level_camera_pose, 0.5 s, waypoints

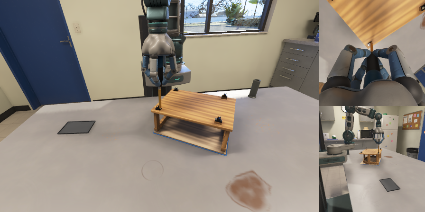R -8 190 509, -2 100 -3, -30 -3 -95, 16, tips 0 -18 154, 17 0 155, 0 18 155, -17 0 155. Base. Camera 448, -2 51 86, 100 4 0
R498547377498600497470497405016t500500500i500500500m500500500r500500500 B500500500

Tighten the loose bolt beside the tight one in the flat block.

R498548377499600497470497405001t501520488i469497478m504468477r530497479
